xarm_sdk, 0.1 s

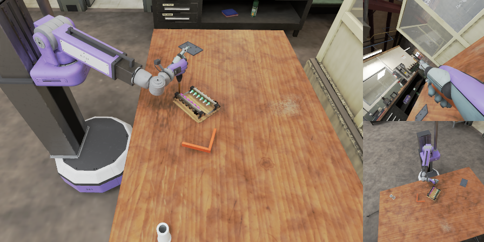R 617 -15 1005, -12 99 2, 99 12 7, 0, tips 65 95 80, 22 31 67, 5 30 68, -11 30 69, -28 37 72. Base. Camera 653 -1021 1655, -1 66 -75, 100 2 0
arm.set_servo_cartesian([616.9, -15.3, 1004.8, 75.6, -86.0, -158.7])
arm.set_gripper_position(0)
arm.move_thumb(65.0, 95.1, 79.7)
arm.move_index(21.6, 31.2, 67.1)
arm.move_middle(4.9, 30.0, 67.9)
arm.move_ring(-10.6, 29.9, 68.9)
arm.move_little(-27.6, 37.1, 72.3)
base.move(0.0, 0.0, 0.0)

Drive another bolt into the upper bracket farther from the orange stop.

arm.set_servo_cartesian([616.3, -15.1, 1002.4, 68.8, -85.9, -152.0])
arm.move_thumb(64.7, 96.1, 80.1)
arm.move_index(21.5, 32.4, 61.5)
arm.move_middle(5.0, 31.3, 60.2)
arm.move_ring(-10.7, 30.2, 63.3)
arm.move_little(-27.7, 36.7, 70.1)
base.move(0.0, 0.2, 0.0)
